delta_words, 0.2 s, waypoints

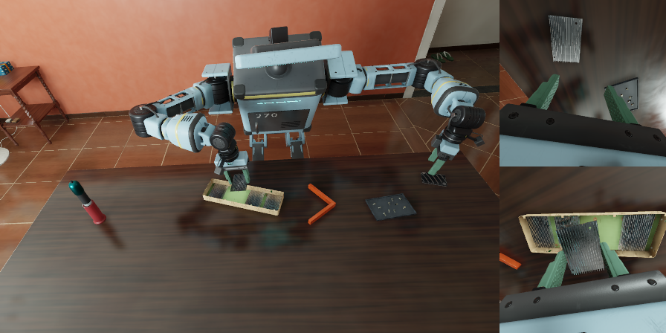R -102 774 733, 15 99 -2, -98 15 13, 56. L 618 784 765, -18 98 -2, -42 -10 -90, 76. Base. Camera 887, -6 69 72, 100 8 0

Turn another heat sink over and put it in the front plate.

R left 10 down 23 away 7 tipaway 1 cw 7 tipleft 6 close 11 L right 38 down 25 away 10 tipaway 1 ccw 5 tipright 6 B500500500
